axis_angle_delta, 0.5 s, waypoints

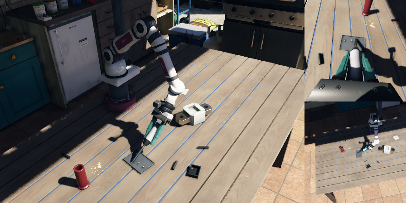R 362 -208 64, -12 -66 -74, -99 16 2, 33. Camera 943 -900 860, -52 65 -56, 80 60 -4

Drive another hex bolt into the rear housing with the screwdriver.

position: 0.2 0.9 0.0; rotation: 0.77 -0.21 -0.60 0.1; gripper: 0.0
